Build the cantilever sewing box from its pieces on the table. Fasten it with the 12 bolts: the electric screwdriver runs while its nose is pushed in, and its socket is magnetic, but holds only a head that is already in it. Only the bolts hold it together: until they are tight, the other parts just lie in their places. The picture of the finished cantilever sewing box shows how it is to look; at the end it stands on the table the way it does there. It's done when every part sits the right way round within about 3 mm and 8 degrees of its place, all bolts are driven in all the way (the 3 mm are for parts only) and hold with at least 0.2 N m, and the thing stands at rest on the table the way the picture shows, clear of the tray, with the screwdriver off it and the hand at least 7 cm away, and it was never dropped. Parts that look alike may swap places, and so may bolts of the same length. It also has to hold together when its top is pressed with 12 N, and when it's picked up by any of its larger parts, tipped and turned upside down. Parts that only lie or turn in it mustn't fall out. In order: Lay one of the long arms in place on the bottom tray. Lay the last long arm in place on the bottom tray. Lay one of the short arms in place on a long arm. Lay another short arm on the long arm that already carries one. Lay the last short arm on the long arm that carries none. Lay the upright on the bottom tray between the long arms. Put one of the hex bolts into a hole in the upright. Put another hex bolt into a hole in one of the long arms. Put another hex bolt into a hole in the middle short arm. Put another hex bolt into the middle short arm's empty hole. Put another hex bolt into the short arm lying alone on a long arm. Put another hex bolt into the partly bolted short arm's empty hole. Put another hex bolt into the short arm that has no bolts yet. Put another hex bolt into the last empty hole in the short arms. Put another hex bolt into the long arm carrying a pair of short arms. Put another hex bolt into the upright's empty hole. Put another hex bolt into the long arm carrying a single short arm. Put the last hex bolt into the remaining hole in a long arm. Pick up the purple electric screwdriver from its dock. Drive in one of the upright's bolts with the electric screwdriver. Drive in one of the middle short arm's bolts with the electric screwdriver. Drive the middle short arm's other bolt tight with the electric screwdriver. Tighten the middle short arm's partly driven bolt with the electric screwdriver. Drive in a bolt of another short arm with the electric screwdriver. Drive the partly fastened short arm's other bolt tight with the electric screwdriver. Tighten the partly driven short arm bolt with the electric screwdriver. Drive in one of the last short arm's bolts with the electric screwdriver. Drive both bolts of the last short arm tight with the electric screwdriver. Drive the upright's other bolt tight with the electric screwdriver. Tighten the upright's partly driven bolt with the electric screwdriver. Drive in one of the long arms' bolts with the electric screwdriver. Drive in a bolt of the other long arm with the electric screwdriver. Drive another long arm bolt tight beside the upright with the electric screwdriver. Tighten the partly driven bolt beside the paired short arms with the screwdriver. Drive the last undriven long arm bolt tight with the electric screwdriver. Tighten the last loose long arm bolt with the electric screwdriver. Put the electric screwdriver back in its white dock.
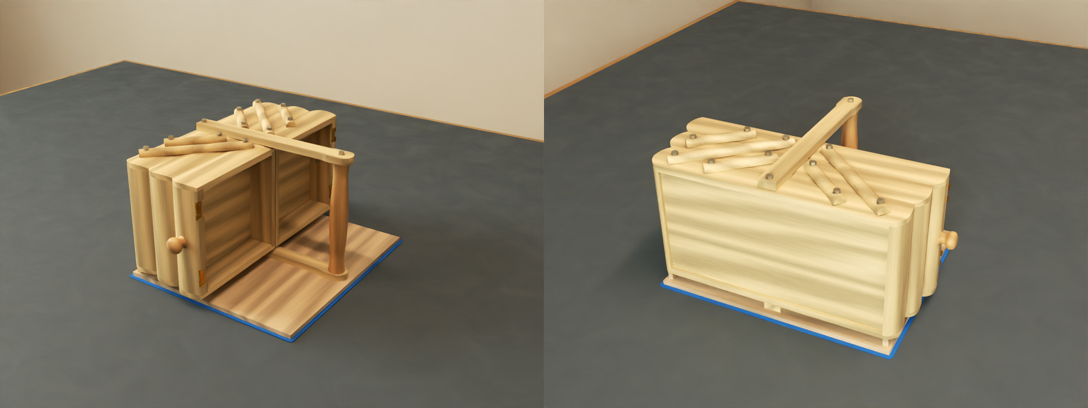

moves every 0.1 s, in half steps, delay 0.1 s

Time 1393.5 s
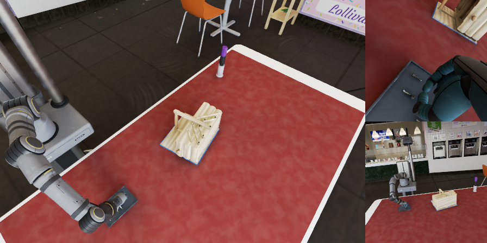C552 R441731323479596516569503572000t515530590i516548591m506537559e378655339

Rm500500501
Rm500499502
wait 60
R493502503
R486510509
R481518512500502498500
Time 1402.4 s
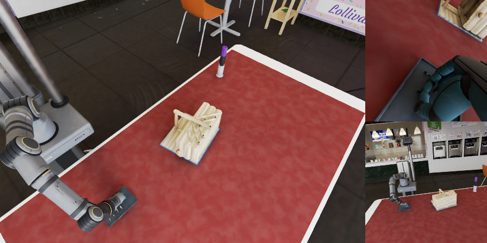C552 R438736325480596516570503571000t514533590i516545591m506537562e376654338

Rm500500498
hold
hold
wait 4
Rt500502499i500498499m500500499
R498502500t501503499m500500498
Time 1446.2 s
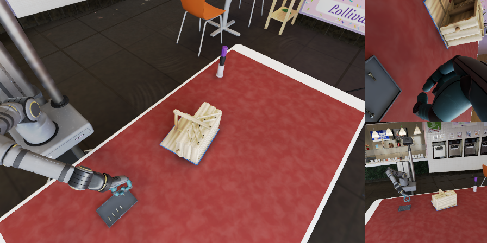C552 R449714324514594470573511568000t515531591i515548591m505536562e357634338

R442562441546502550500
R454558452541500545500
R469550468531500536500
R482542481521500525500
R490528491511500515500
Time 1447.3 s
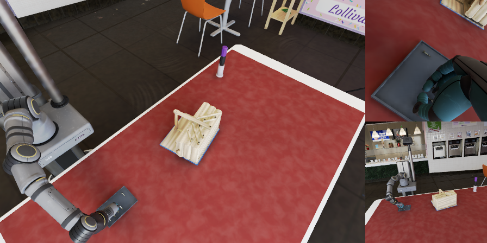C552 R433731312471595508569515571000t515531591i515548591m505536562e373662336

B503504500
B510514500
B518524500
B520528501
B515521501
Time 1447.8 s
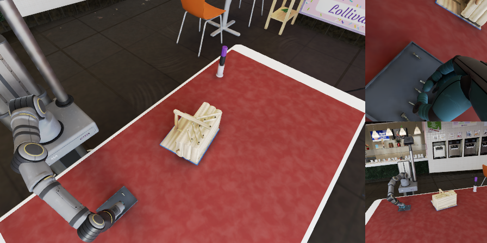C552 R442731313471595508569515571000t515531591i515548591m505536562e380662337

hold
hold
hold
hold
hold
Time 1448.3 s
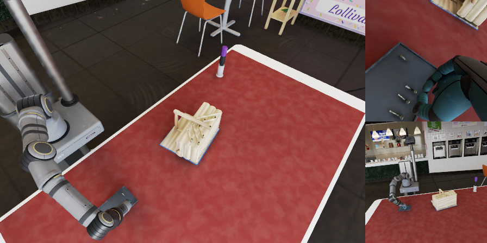C552 R446731315471595508568515571000t515531591i515548591m505536562e386662338

hold
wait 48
R492504508
R484510517500498500500
R483518519
R489522514500498498500
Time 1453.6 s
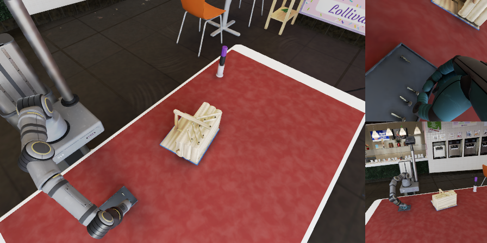C552 R445732316471595508568515572000t515531591i515548591m505536562e384660337

R494518507
hold
hold
hold
hold
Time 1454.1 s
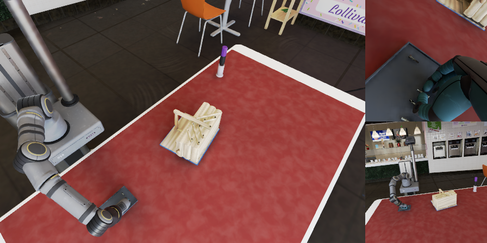C552 R444735318472596508568514572000t515531591i515548591m505536562e382660337

hold
hold
R500500500
R500502500
hold
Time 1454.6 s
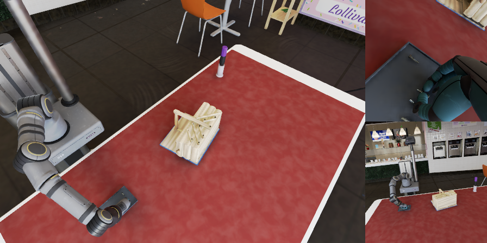C552 R444735318472596508568514572000t515531591i515548591m505536562e382660337

hold
hold
R498502500
hold
Rt500501500i500500501
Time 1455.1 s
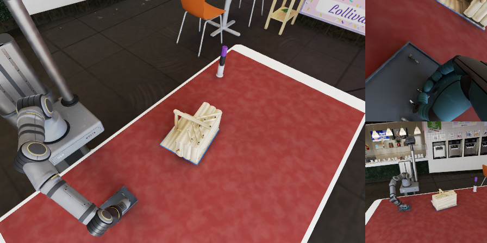C552 R444735318472596508568514572000t515531591i515548591m505536562e382660337

Rt500505500i501496501
R500502500
Rt500505499i500496500
Rt500500499i500500499
Rt500501498i500499499m500500498
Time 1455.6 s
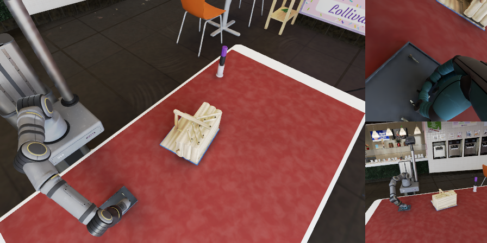C552 R444736318472596508568514572000t515534591i516545592m505536562e382660337

hold
Rm500500497
hold
Rm500500498
hold
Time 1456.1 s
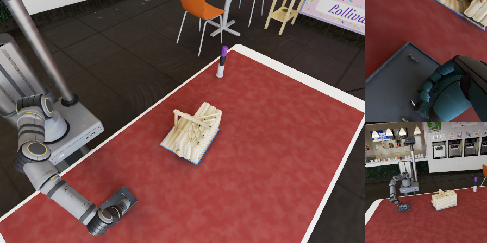C552 R444736318472596508568514572000t515534590i516545591m505536559e382660337

hold
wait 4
Re518484510
hold
R500494500t500502500
R498482500
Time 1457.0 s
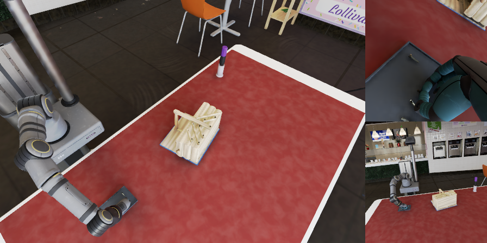C552 R444736318472596508568514572000t515534590i516545591m506536559e384658338

R500472500
R500470500
R501478502
hold
R500494500
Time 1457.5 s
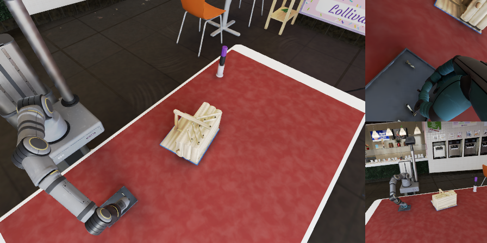C552 R444731318472596508568514572000t515534590i516545591m506536559e384655338

Ri500498499
hold
hold
Rt500501499
hold
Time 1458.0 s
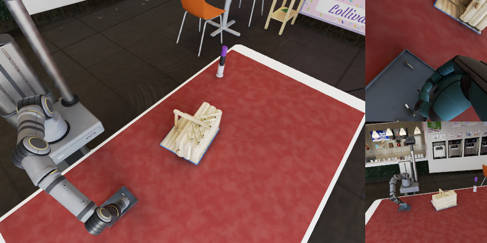C552 R444730318472596508568514572000t515534591i516545591m506536559e384654338

hold
hold
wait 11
Rt500501500
hold
hold
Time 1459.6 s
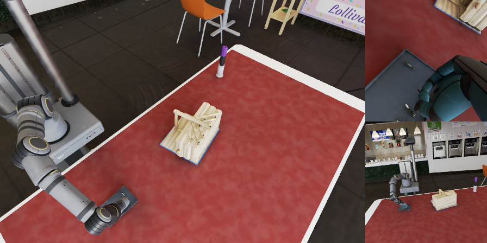C552 R444730318472596508568514572000t515534590i516545591m506536559e384654338

hold
hold
hold
hold
hold
hold
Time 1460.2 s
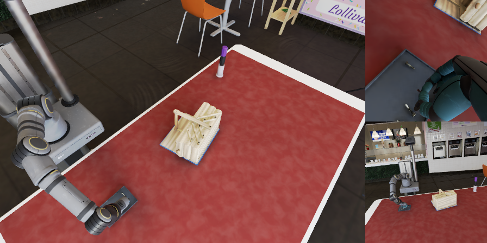C552 R444730318472596508568514572000t515534591i516545591m506536559e384654338

hold
hold
hold
hold
hold
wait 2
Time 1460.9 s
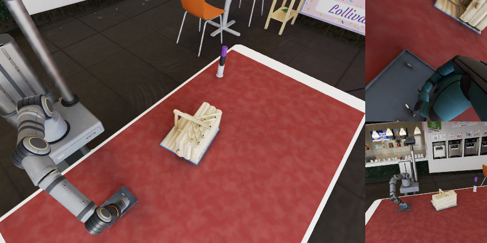C552 R444730318472596508568514572000t515534591i516545591m506536559e384654338

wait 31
R500486502
R503466503
R508438508497498497500
R517418516493496494500
R526410529492494490500
R536410539491492486500
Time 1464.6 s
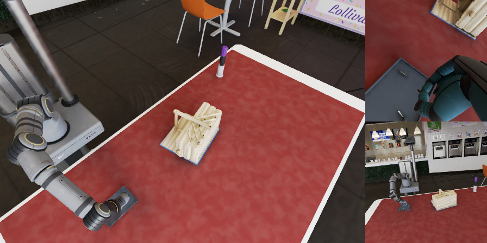C552 R445721319473596505567514573000t515534591i516544591m506536559e383648339

R543416551490490483500
R549422561488490481500
R553432564486490480500
R555440564487490478500
R556448560488490481500
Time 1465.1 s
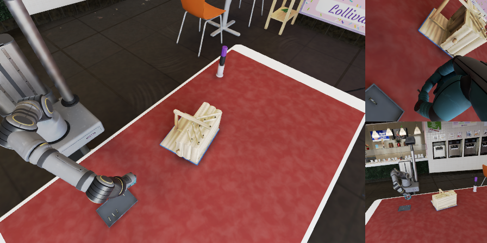C552 R456703330486599495564513576000t515534591i516544591m506536558e380634345

R556454557490490481500
R553462554492490484500
R550468551492492484500
R546472550492492484500
R544476549492492484500e506488510
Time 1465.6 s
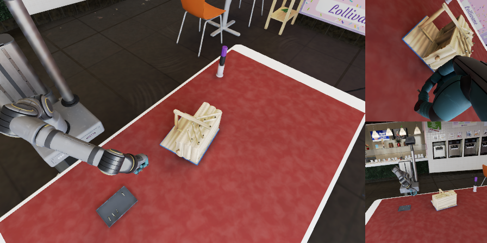C552 R469693343501599486559511580000t515534591i516544591m506536558e382628351

R540480547493492484500
R539482544493494486500
R539486544493494486500
R541486543493494486500
R541486543495494486500
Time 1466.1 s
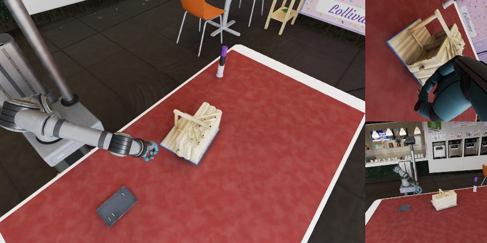C552 R479689354513597480556509582000t515534591i516544591m506536558e385625354

R542486541495494486500
R539490542495492486500
R540492540493492484500
R537492542493494484500
R535492543495494485500
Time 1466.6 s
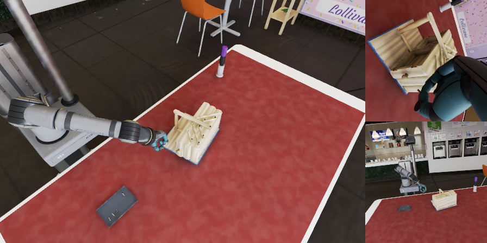C552 R488686363524594477552507585000t515534591i516544591m506536558e389626357

R535492543495494486500
R535494541495492486500
R538496540495494486500
R536498539495494485500
R536500539495494485500
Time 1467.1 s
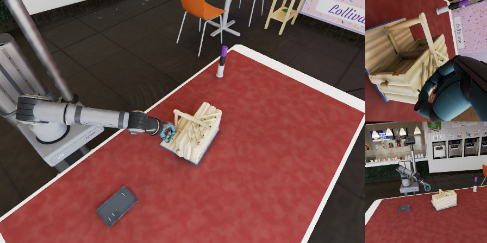C552 R497685373536590475548505587000t515534591i516544591m506536558e393626360

R536500539495492485500
R538502540495492485500
R537502542495492485500
R537506542496494483500
R536508539496494483500
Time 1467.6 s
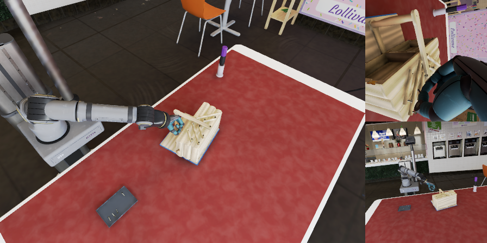C552 R506685382547584474544503590000t515534591i516544591m506536558e398629363

R532514536496494483500
R531518534496492483500
R525524526495492485500
R518528519496494489500
R510522511t500502499
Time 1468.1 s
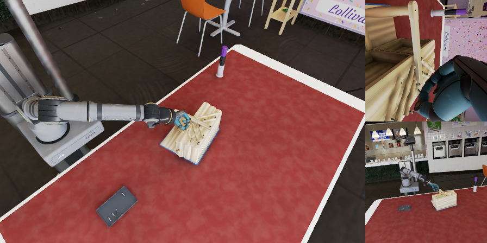C552 R514688391559576474539501592000t515534591i516544591m506536558e403633365

hold
R500502500
hold
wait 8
R499498498500500498500
R499498498497500493500
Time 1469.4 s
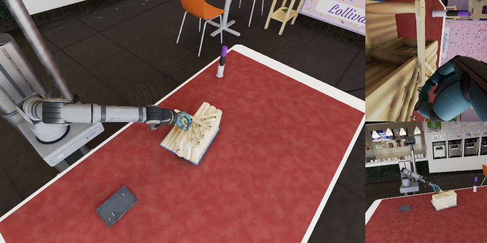C552 R516691392561575474538501593000t514534591i516544591m506536558e404635365

R499500498496500489500
R498498500495500485500
R496498501493500484500
R496496501493500484500
R496496499493500484500
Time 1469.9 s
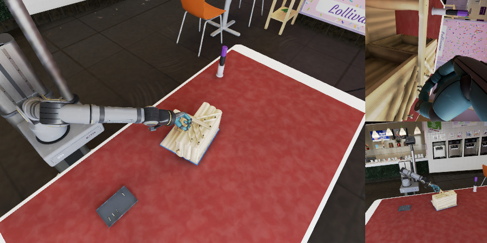C552 R516691392567569472538500593000t514534591i516544591m506536558e403634364

R498498500493500484500
R496498499493500484500
R496498499493500484500
R497498497493500484500
R497498497493500484500
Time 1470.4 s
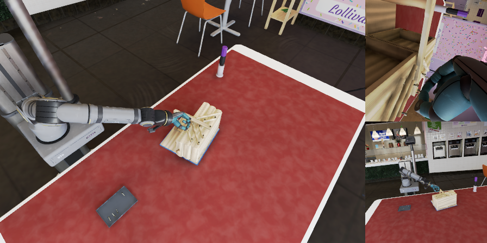C552 R516690392575558469538500593000t514534591i516544591m506536558e401632363

R496498499494500482500
R498498500494500482500
R498500501493500484500
R498500500493500484500
R498500501493500484500
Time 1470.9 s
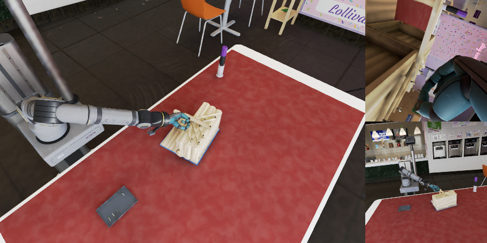C552 R516690392582546466538500592000t514534591i516544591m506536558e401632363

R496498499493500484500
R496498499493500484500
hold
hold
hold
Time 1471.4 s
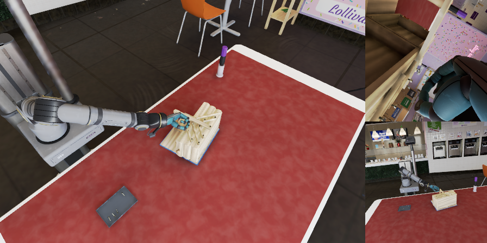C552 R515690392587535464538500593000t514534591i516544591m506536558e401632363

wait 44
R500504500
R500514500
R502522500
R500522500
R500520500
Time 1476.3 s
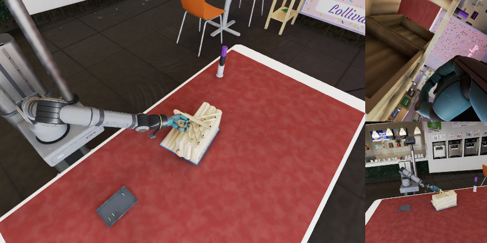C552 R516692393587535464538500592000t514534591i516544591m506536558e402633363

R498516500
R499512498
R499506498
hold
hold
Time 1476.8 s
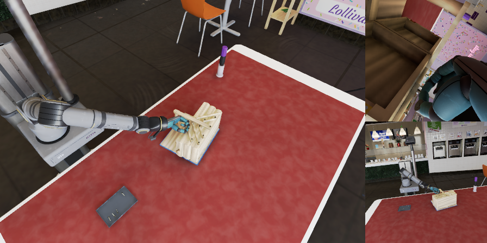C552 R516696393587534464538500592000t514534591i516544591m506536558e403635363

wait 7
R498500500
hold
hold
hold
hold
hold
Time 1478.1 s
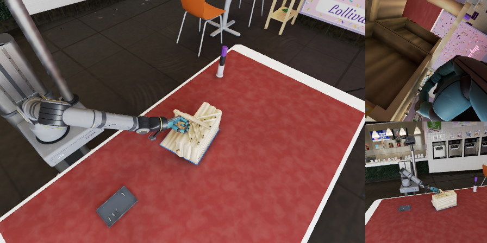C552 R515696393587535464538500592000t514534591i516544591m506536558e403635363

hold
hold
hold
hold
hold
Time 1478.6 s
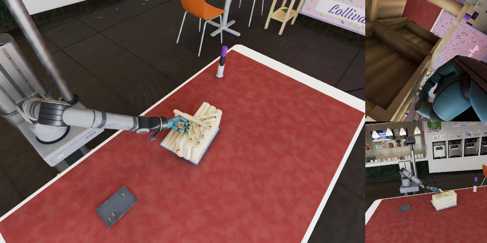C552 R515696393587535464538500592000t514534591i516544591m506536558e403635363

hold
hold
R500500498
R500502498
hold
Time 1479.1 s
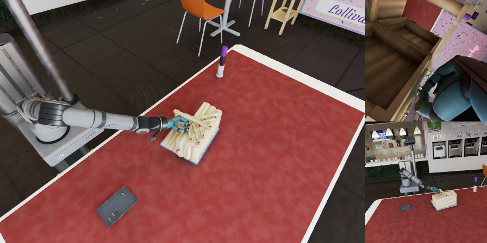C552 R516696393587534464538500592000t514534591i516544591m506536558e403635363

hold
hold
hold
R498498500
hold
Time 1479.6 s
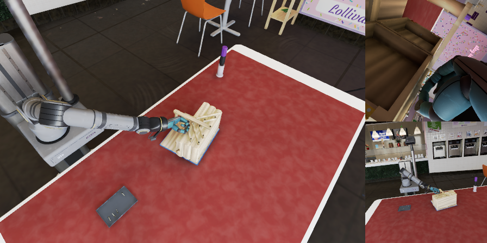C552 R516696393587535464538500592000t514534591i516544591m505536558e403635363

hold
hold
hold
hold
hold
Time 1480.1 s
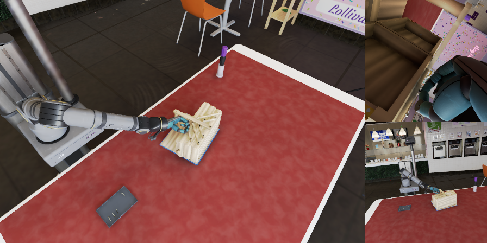C552 R516696393587535464538500592000t514534591i516544591m506536558e403635363

hold
R499500498
hold
hold
R500500500
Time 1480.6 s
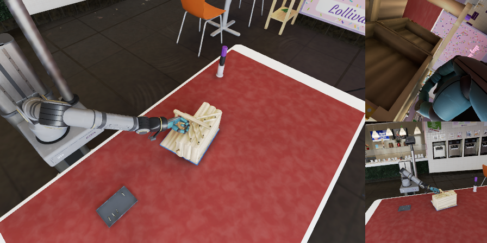C552 R516696393587534464538500592000t514534591i516544591m505536558e403635363

hold
hold
hold
hold
hold
